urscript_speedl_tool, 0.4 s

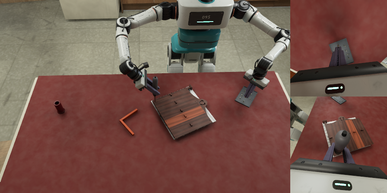R 51 1089 885, 64 77 0, 1 0 -100, 31. L 612 1168 904, -6 100 -5, -66 0 75, 2. Base. Camera 1235, -1 79 61, 100 2 0

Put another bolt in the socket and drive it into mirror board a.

speedl(in_tool([0.000, 0.001, 0.001, 0.00, 0.00, 0.00]), a=5) # right
rq_move(254) # right
speedl(in_tool([0.114, 0.088, -0.010, -0.19, 0.66, 0.82]), a=5) # left
rq_move(247) # left
set_base([0.000, 0.000, 0.000])
